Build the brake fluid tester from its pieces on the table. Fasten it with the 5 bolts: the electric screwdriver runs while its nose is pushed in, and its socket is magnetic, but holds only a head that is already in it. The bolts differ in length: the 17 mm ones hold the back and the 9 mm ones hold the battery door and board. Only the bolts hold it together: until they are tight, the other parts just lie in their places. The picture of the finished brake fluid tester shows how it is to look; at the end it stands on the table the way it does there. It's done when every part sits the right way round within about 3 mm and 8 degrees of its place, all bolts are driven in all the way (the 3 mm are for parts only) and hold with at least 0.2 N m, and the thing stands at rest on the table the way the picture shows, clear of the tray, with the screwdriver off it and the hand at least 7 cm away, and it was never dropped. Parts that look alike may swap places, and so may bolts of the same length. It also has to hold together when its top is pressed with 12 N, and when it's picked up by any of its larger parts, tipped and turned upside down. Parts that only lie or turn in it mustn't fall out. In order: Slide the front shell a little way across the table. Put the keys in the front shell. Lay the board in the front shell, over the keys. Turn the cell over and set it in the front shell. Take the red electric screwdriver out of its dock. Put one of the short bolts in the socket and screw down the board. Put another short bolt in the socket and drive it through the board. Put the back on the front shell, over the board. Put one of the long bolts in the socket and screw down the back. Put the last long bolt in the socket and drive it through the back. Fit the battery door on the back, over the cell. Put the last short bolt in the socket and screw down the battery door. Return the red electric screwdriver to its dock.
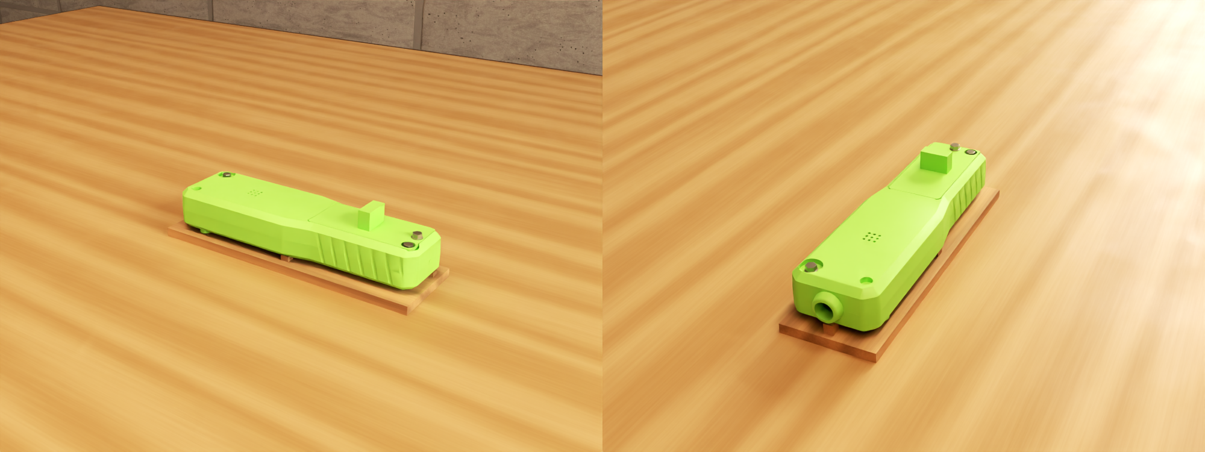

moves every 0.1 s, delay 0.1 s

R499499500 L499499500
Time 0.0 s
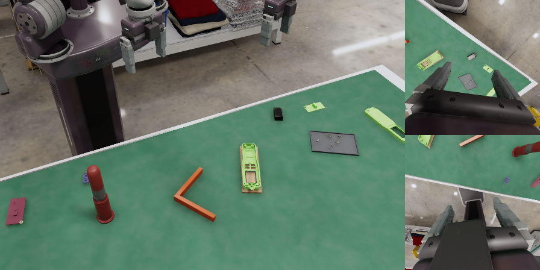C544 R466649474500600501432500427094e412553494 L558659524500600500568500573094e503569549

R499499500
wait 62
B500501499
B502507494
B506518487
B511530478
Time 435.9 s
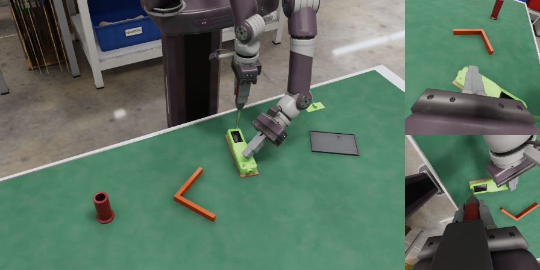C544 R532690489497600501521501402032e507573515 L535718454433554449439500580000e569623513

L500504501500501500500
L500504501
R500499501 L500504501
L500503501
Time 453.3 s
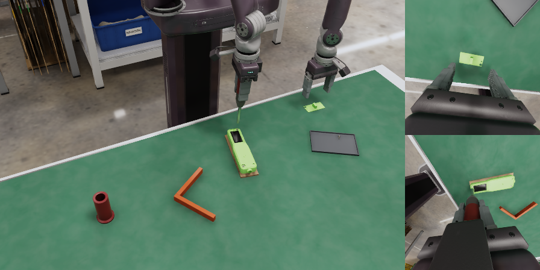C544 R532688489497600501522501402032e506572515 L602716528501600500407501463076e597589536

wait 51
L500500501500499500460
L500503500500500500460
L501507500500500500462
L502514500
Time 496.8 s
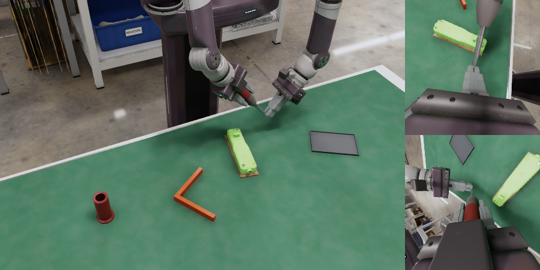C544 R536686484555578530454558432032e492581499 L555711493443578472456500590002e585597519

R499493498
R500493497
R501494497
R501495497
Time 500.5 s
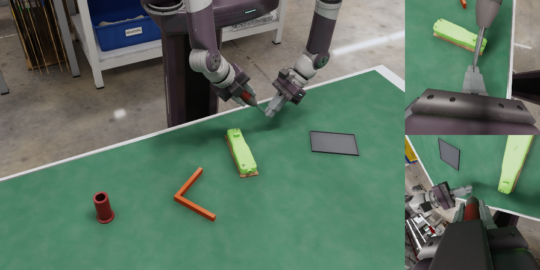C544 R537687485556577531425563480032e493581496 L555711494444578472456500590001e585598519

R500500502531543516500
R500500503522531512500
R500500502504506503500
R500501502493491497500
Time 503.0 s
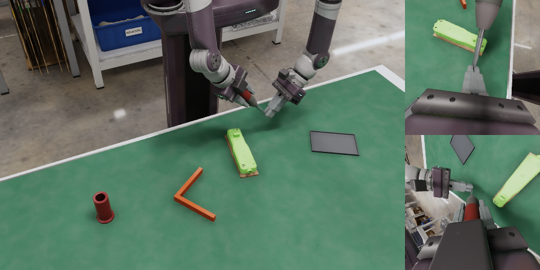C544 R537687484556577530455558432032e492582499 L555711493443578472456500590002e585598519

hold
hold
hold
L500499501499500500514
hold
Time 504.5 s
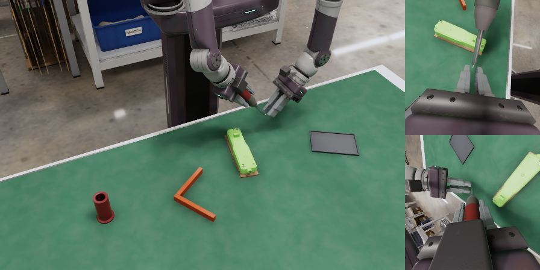C544 R537687485555578530455558432032e492582499 L556709494443577472456501590016e585596520

L505492503
L503495502
hold
hold
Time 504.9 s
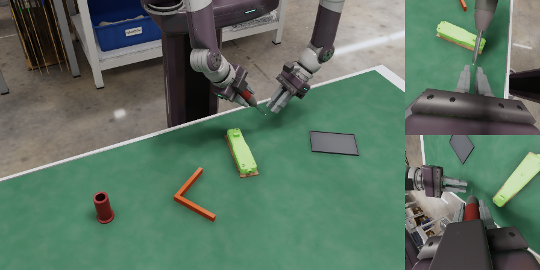C544 R537687485555578530455558432032e492582499 L558707495443577472456501590016e587593521

hold
hold
hold
hold
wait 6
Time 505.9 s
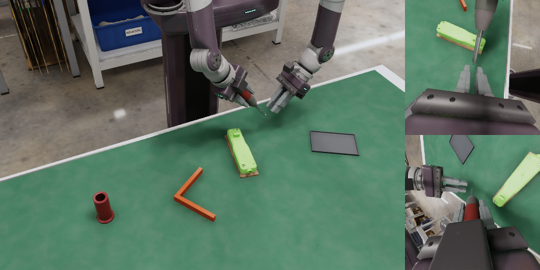C544 R537687485555578530455558432032e492582499 L558707495443577472456501590016e587593521

hold
hold
hold
hold
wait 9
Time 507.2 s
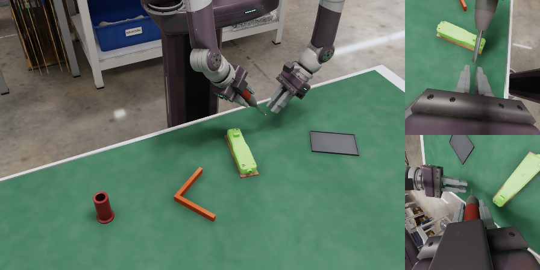C544 R537687485555578530455558432032e492582499 L558707495443577472456501590016e587593521

hold
hold
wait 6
L499500500
R498497503499499502500 L499501496
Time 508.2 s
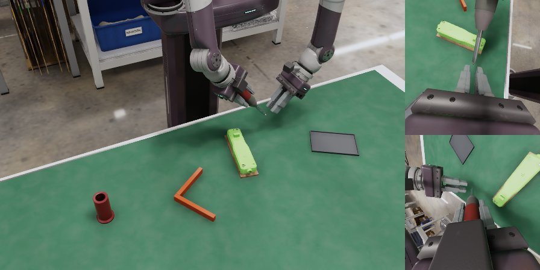C544 R537687485555578530455558432032e492582499 L558707495443577472456501590016e587593521

R495497506499496504500 L498503490499498501484
R493496508498492506500 L497506484498497502500
R491496509496489509500 L496509478497497502500
R488495510494486511500 L494510470497496502500
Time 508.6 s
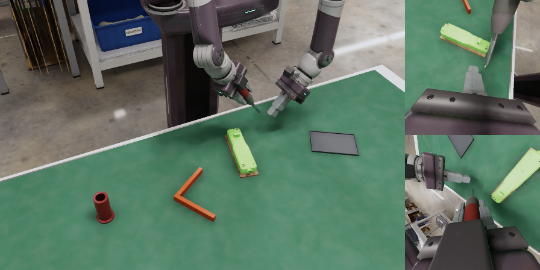C544 R535686487547582532456553427032e493580500 L557709490443576469454501589000e586596520

R486495510493484512500 L490511465496495504500
R486495509492483512500 L486510462495494505500
R488495506491482512500 L482509461495494506500
R490496503490482511500 L478506463495494507500
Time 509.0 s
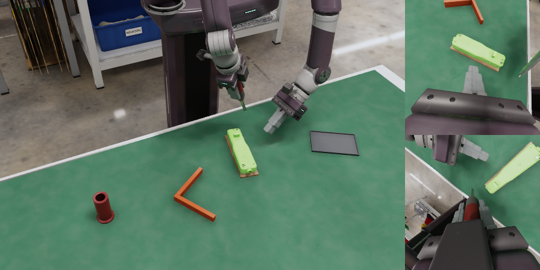C544 R529685491524592531467538413032e496574504 L552714474441571462448502585000e582605516

R493497500490482509500 L476503465494494507500
R496499498489481507500 L475501468494495507500
R499499497488481506500 L476499473495496508500
R502500498488481504500 L479497479496497507500
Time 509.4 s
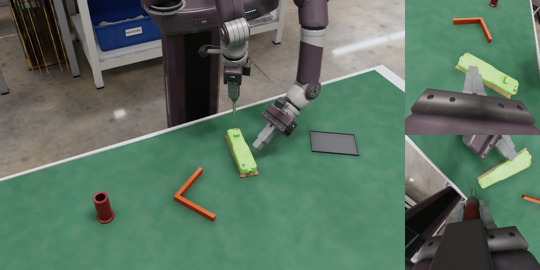C544 R526685490505598520488520403032e501570509 L542716460436561453442502581000e575615512

R504501498489482503500 L484497486497497505500
R506503498491484502500 L489497491498498504500
R507505498492486501500 L493497496
R507506500494490500500 L497498498
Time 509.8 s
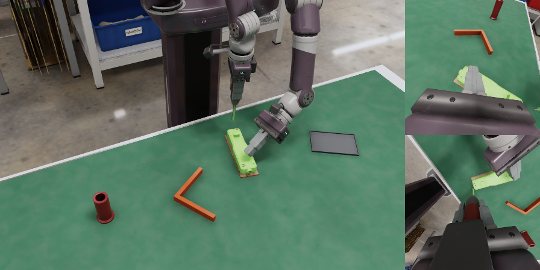C544 R528686489497600505512506401031e505570513 L536715454434555449439500580000e571620511

R505505501497493499500
R502503500498496499500 L500499501
R500502500
hold
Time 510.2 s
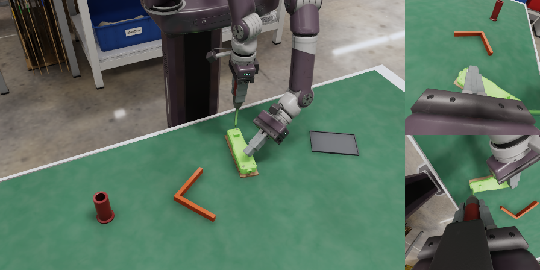C544 R530689488498600500521501402032e507571514 L535715454434555449439500580000e570620511

hold
hold
hold
hold
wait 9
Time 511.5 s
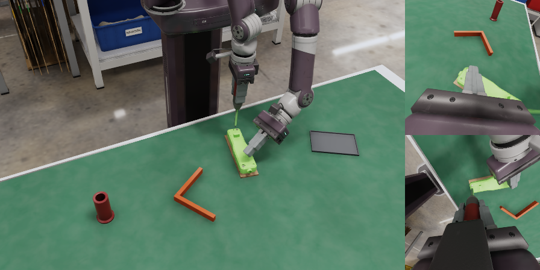C544 R530689488498600500521501402032e507571514 L535715454434555449439500580000e570620511

hold
hold
hold
hold
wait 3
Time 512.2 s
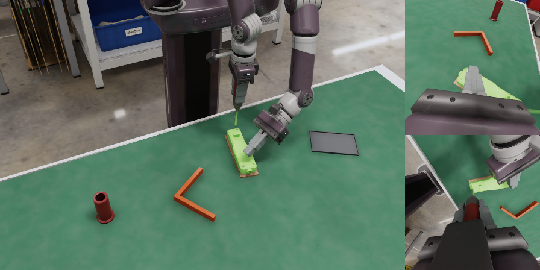C544 R530689488498600500521501402032e507571514 L535715454434555449439500580000e570620511

hold
hold
hold
hold
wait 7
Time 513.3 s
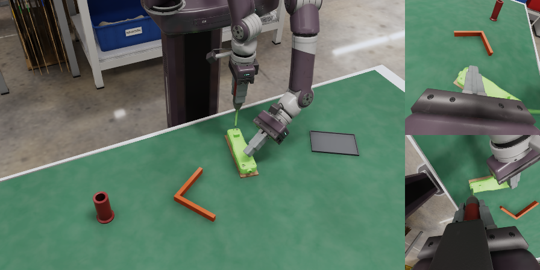C544 R530689488498600500521501402032e507571514 L535715454434555449439500580000e570620511

hold
hold
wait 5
R499500501 L500501501
R498501501 L499503501
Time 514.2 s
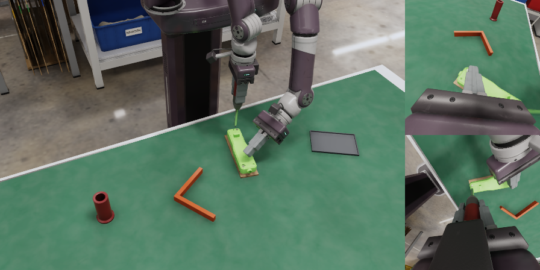C544 R530689488498600500521501402032e507571514 L535715454434555449439500580000e570620511

R498503500 L499504501499500501500
R497503500 L498505501
R498502500 L499505501
R498500500 L499505501
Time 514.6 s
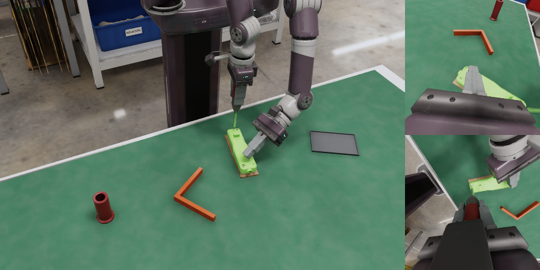C544 R529691488498600500521501402032e507573513 L535717454433554449439500580000e570622511

L499505501
L499505501
R500499501 L500505501
L500504501
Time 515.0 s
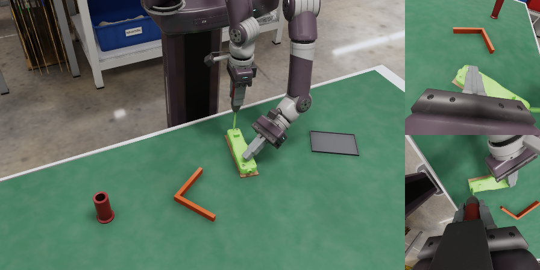C544 R528692488498600500521501402032e507573512 L535719454433554449439500580000e570625511

hold
L500505502
hold
L499505503
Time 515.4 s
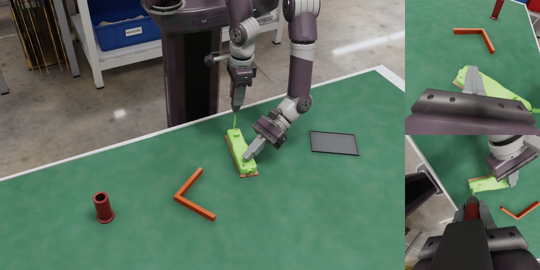C544 R528692488498600500521500402032e507573512 L535719453433553448439501580000e570626511

hold
R500498501 L499505503
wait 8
R500500501
R500501501
R500501501
